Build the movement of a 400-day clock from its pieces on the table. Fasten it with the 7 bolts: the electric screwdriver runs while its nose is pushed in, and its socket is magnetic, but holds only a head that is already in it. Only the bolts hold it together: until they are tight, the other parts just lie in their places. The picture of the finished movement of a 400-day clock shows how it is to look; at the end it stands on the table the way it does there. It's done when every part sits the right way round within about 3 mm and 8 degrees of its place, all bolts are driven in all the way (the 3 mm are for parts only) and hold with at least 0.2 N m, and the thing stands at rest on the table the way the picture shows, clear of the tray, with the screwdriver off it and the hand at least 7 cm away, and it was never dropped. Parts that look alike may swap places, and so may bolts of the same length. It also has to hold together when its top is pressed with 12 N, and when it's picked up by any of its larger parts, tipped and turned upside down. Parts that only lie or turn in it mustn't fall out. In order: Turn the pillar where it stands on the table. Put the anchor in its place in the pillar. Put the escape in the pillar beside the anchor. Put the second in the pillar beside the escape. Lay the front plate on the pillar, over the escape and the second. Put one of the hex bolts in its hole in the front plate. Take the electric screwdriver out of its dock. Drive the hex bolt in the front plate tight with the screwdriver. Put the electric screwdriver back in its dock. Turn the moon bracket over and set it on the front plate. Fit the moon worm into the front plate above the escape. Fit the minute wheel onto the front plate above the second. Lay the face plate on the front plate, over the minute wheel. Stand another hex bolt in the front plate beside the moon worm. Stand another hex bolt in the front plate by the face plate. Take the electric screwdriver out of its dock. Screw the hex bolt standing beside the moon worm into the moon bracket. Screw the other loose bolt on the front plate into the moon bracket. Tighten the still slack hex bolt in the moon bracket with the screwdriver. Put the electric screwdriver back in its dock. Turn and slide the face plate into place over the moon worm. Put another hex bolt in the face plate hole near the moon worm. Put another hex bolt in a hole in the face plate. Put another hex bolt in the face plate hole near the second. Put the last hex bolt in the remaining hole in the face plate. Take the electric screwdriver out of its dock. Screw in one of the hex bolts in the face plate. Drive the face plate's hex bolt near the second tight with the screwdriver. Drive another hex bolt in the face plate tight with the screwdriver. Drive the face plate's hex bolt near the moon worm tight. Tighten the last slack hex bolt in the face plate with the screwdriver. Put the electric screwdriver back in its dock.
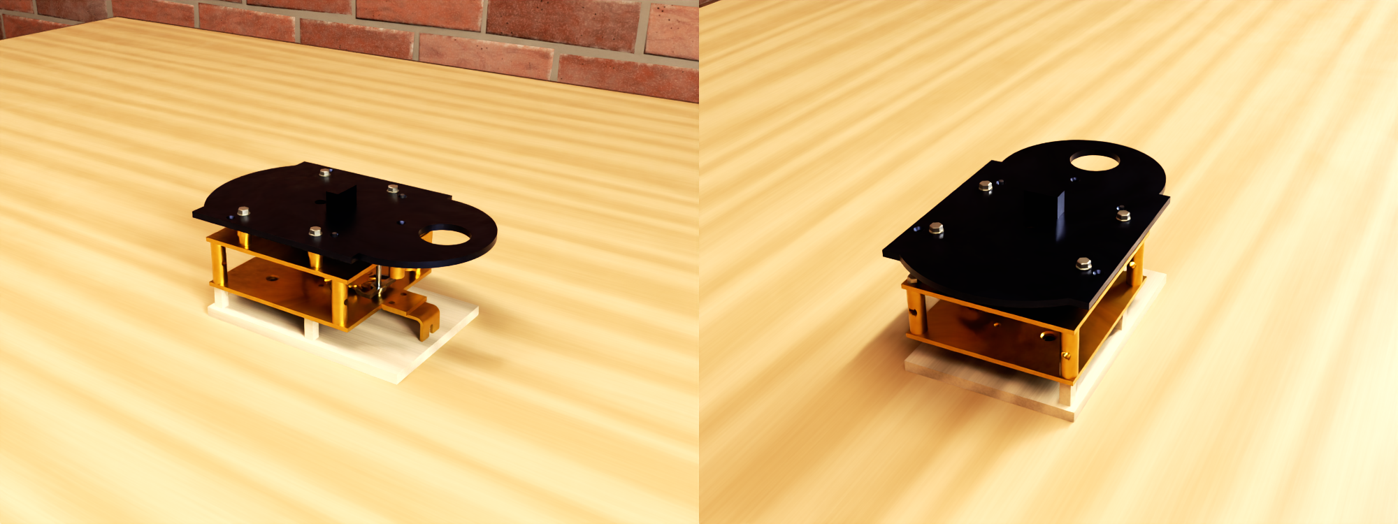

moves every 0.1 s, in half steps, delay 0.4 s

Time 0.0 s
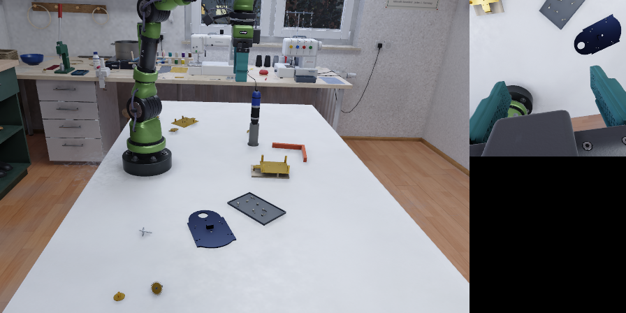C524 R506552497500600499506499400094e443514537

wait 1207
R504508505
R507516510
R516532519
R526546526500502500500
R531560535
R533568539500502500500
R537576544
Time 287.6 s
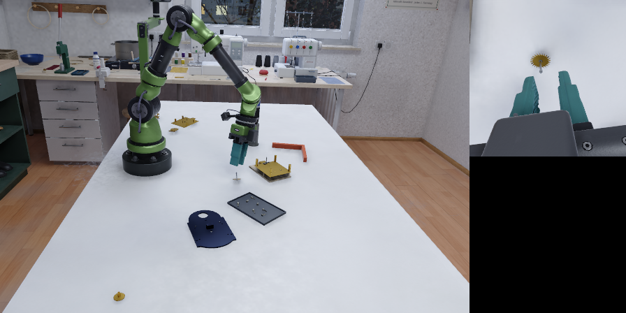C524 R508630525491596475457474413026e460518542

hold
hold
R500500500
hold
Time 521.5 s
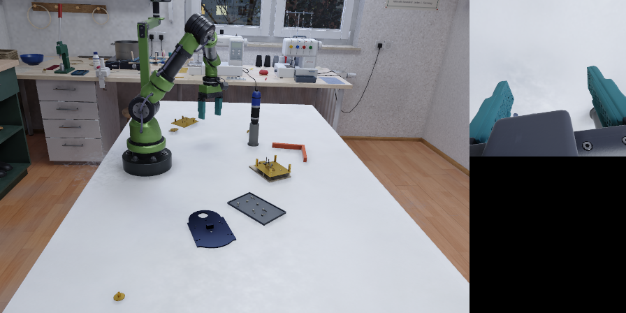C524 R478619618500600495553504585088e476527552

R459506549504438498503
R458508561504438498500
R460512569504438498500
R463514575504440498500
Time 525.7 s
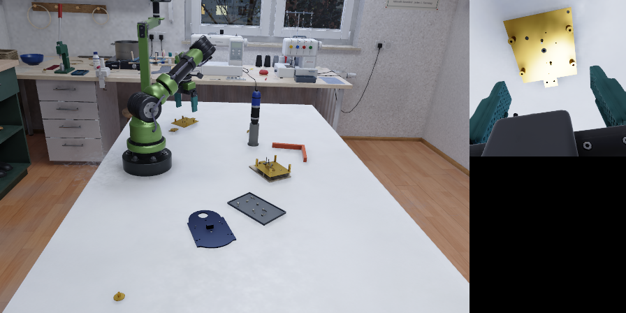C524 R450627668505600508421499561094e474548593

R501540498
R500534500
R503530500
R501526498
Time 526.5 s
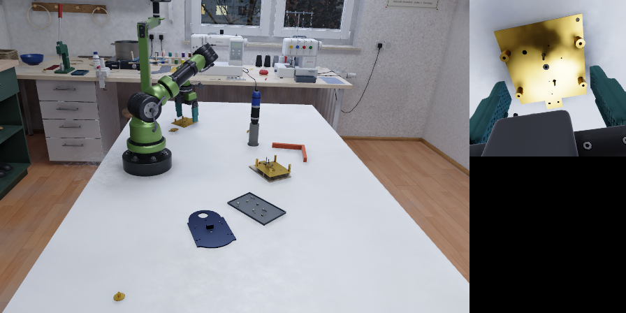C524 R450641668504600507421499561094e476555597

hold
hold
R500500500500500500460
R500500500500500500460
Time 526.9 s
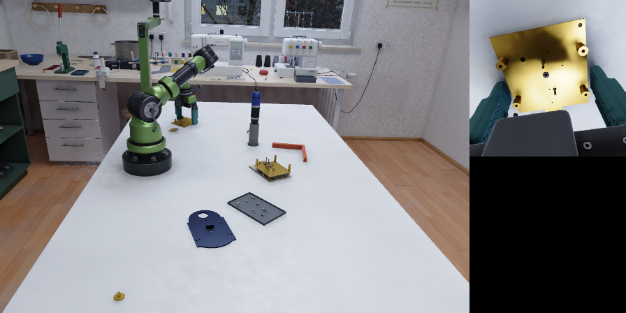C524 R450643668504600507421499561094e476556597

R500500500500500500460
R500498500500500500460
R500498500500500500490
R500500500500500500490
R500500500500500500490
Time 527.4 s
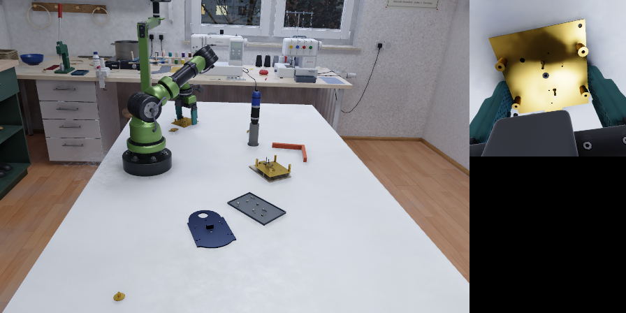C524 R450643668504600507421499561087e476556597

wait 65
R500498500
R500492500
R501484498
R501470498
R501458488500504500500e502480484
R504452464500512500500
R509450437499520502500
R510448421497524500500
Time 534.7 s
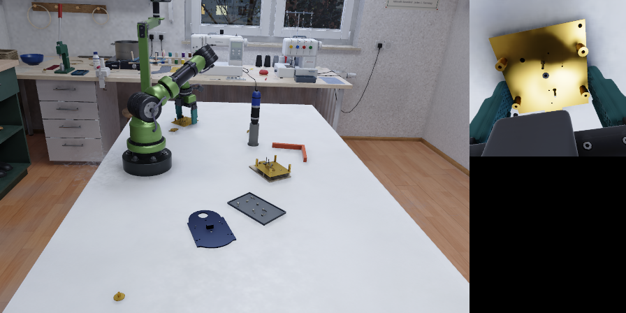C524 R450641667504600507421499561087e476554596

R511444414497528500500
R510444411499532502500e505444415
R510444411499534502500
R511446414498536503500
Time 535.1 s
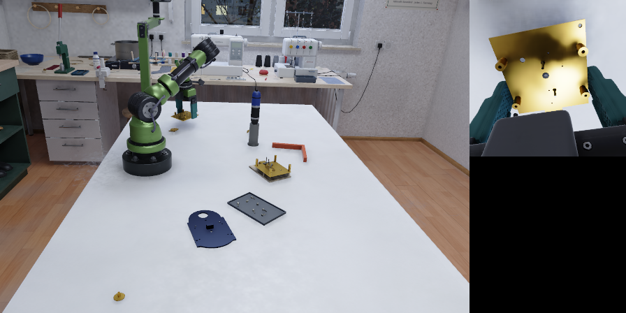C524 R451630658505600507428498569087e478544585

R513446418498540503500
R515448417496546502500e476460411
R520454421497550500500
R523462430499554502500
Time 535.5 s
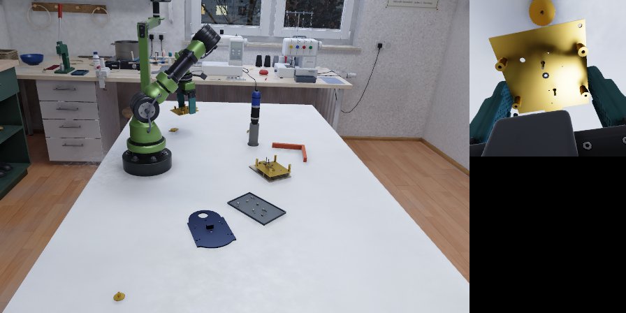C524 R453620641505600506444498583087e478535571

R526472440498558503500
R528480451499560504500
R529486460500560503500
R530490465500560503500
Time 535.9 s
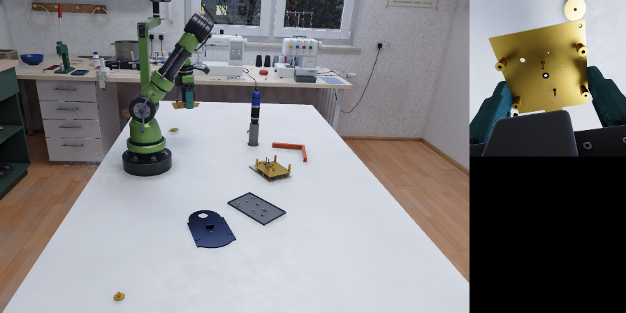C524 R458608621506600503479498598087e471524547

R532492469499562502500e487496471
R533496472499562502500
R533498475502562501500
R532498476502562501500
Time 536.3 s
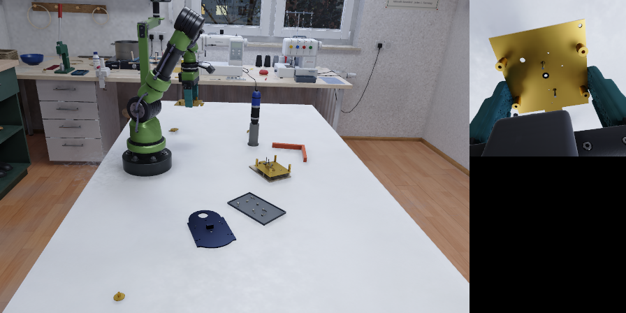C524 R464604611504600501523498597087e467522536

R532498476502562501500
R533498475502562501500
R532498473502562501500
R532498473502562501500
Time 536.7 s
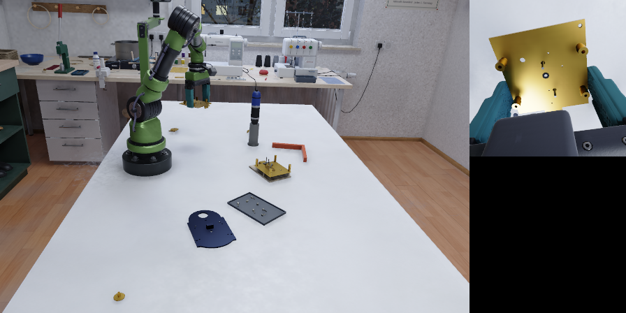C524 R471604605502600500565499576087e463521531

R531500471503562500500
R531500471503562500500
R528500471503562500500
R530498470503562500500e491502481
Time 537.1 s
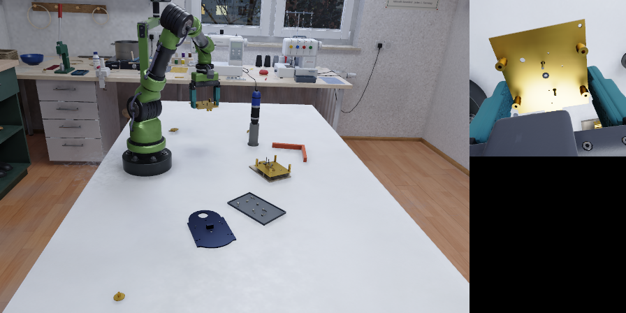C524 R478603599501600500593499537087e459520528

R528498468503562500500e512516467
R526498467503562500500e524524456
R526498467501560498500e526528454
R525500466501562498500e526530454
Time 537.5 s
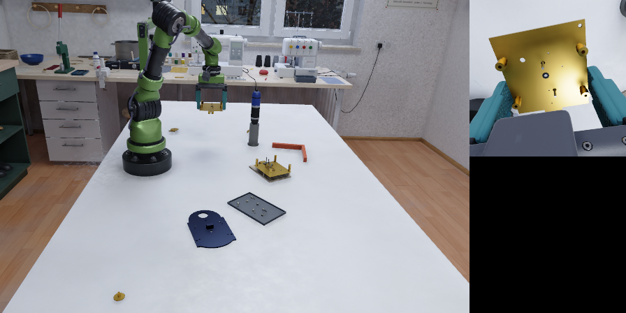C524 R484604592502600502600498490087e455519524

R525500466501564498500e524534453
R523500465501562498500e523536455
R521500464501562498500e520538455
R520500462501562498500e520540455
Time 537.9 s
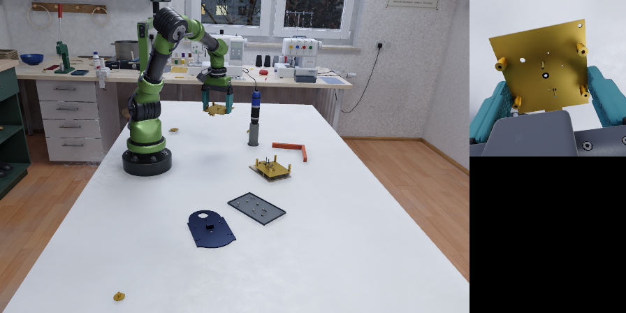C524 R490604585503600502585498447087e460525514

R520500462501562498500e519544457
R523500462500562497500e519546460
R525502462500562497500e521548464
R530504462500562497500e523552468
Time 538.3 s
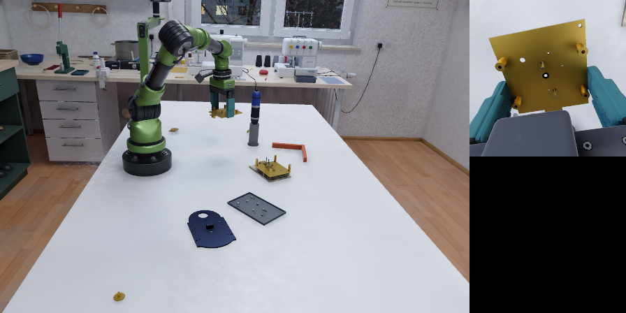C524 R495604577505600501550498414087e465534504

R536506464500560497500e527554473
R543510467500558497500e520540482
R553516467500558497500
R566522467500556497500
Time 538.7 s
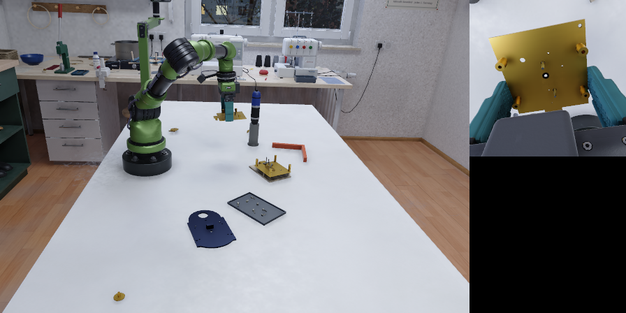C524 R500604569507600499506498400087e470544496

R577524469500552497500e520510510
R580528474498546499500
R585530478498540499500
R592528478498536496500
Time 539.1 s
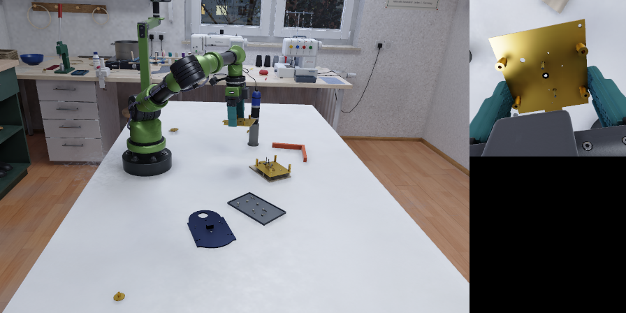C524 R510607562507600495462498408087e473550494

R598526477500534497500
R602528478500530497500
R598530480500526497500
R586526483500522497500e543530536
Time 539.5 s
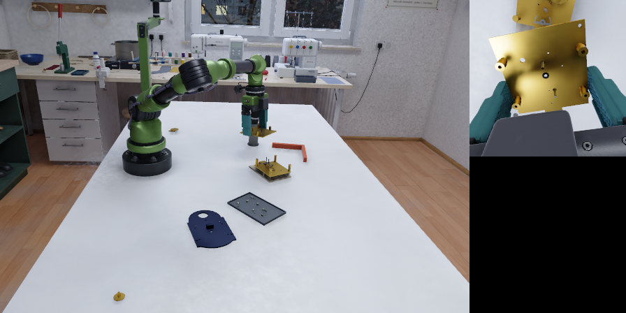C524 R528614556506600492433498426087e480553498

R569518486500518497500
R547512490498512499500
R528506496498506499500
R513502499
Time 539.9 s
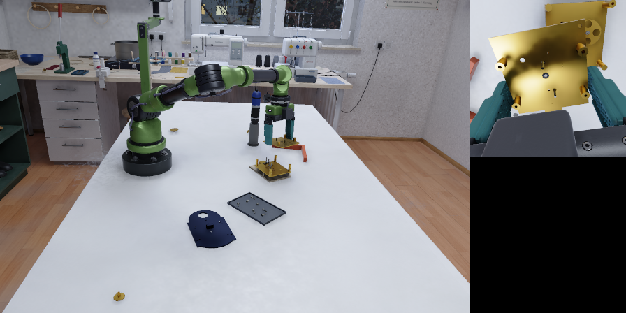C524 R550621551505599490418498443087e490558506

hold
R500498500
hold
hold
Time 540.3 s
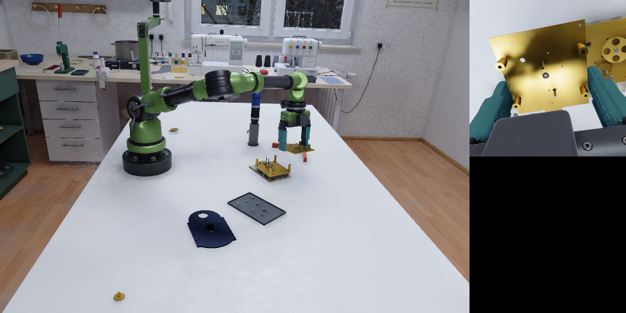C524 R559623549504599489413498450087e493561510

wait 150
R497498498
R492500497
R484502495
R477504494
R471506489e484504471
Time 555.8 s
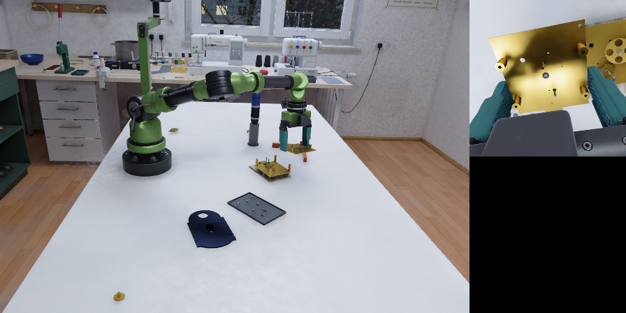C524 R559623549505599489413498450087e493561510

R465508487502502501500
R463510486
R462510487
R463508490
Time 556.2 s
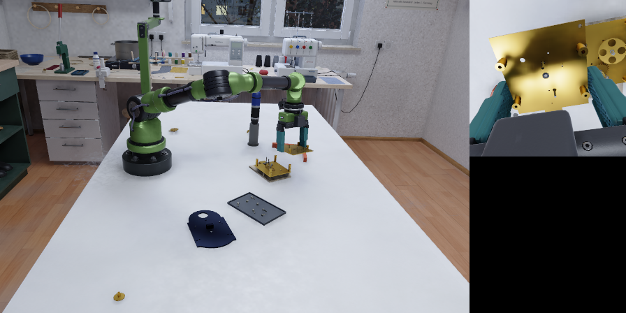C524 R555624548505599489413499450087e490560505

R464508489
R465510487
R468510489
R474508491
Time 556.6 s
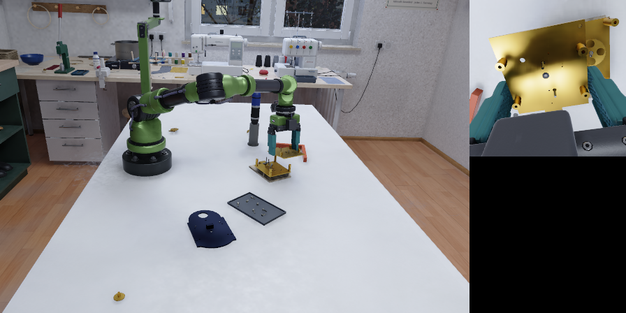C524 R547626545504599490413499451087e485560499

R483508493
R494508495
R498506499
R500504500
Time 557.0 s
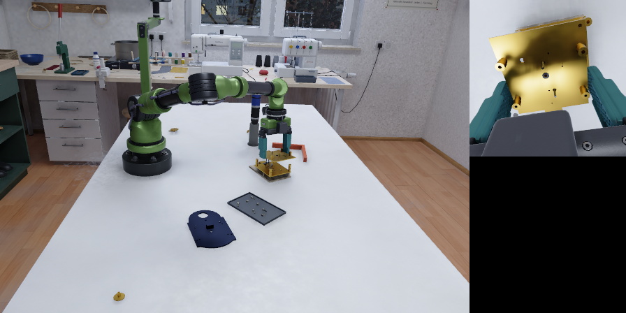C524 R539629543504599490413499451087e481560495

hold
hold
hold
hold
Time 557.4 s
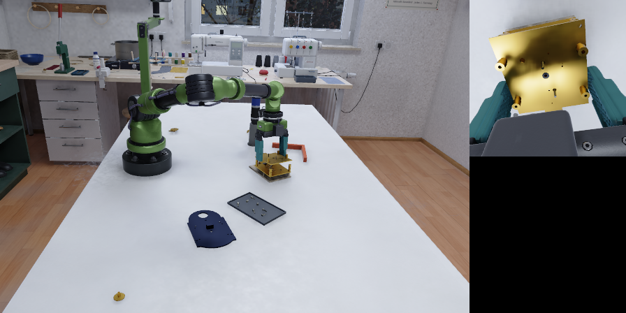C524 R538630542504599490413499451087e481560494

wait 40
R498500499
R498500499501502498500e496494499
R500500500
hold
hold
hold
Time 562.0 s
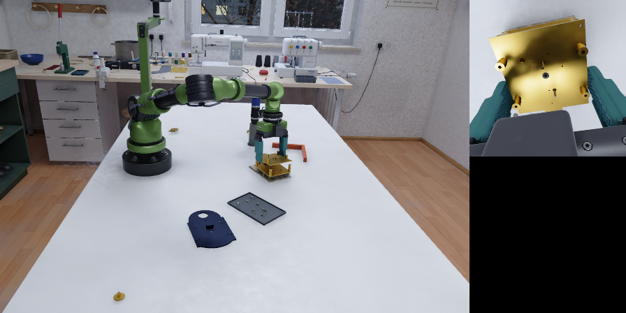C524 R538631542505599490413499451087e480560494

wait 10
R500500500
R500502500
R500506500
hold
hold
hold
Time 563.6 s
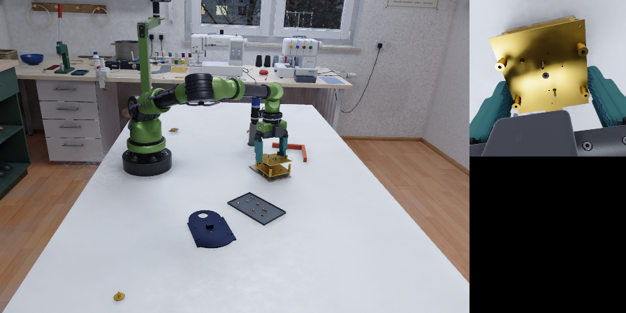C524 R538631542505599490413499451087e480560494

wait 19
R497500500501504498500
R496500499501514498500e496488502
R496500499501518498500e494480508
R496500499501514498500
R497500500
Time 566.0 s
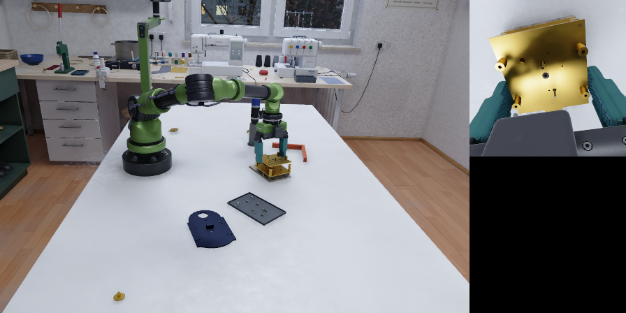C524 R538632542504599490412499452087e480560493

hold
R500498500500500500500
hold
hold
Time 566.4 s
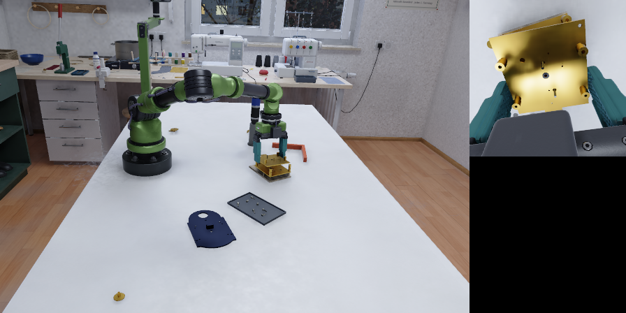C524 R537632542504600491408500461087e479558494

hold
hold
hold
R500500500502500501500e500494503
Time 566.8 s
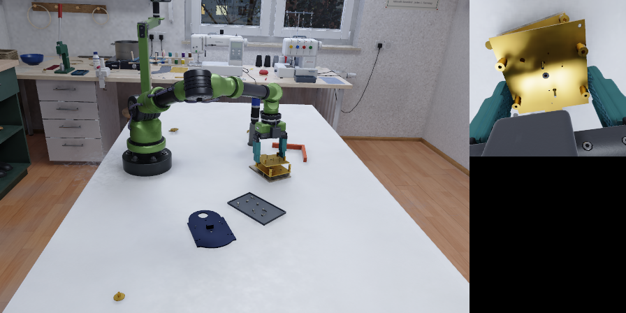C524 R537632542504600491408500461087e479558494

R500502500506500505500e498492503
R500502500510502507500e496492502
R500502500508502503500
hold
hold
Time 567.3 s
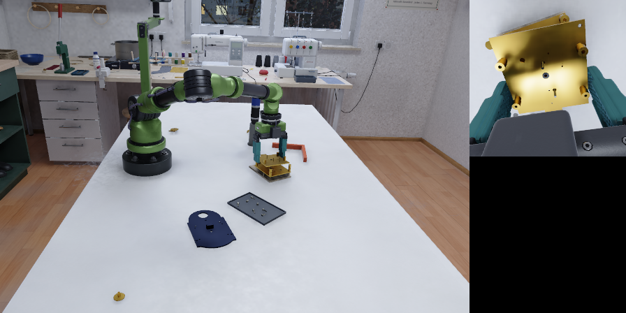C524 R537632542503600492408500461087e479557494

hold
hold
hold
hold
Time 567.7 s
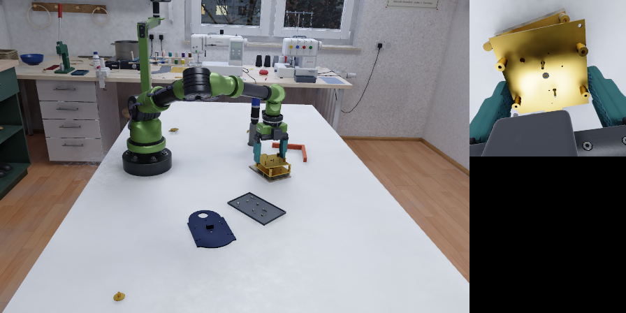C524 R537632542501600497407500462087e478557494

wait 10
R500500500500502500500e501494506
R497500500500510500500e499484509
R496500499500516500500e496480509
R496500499500514500500
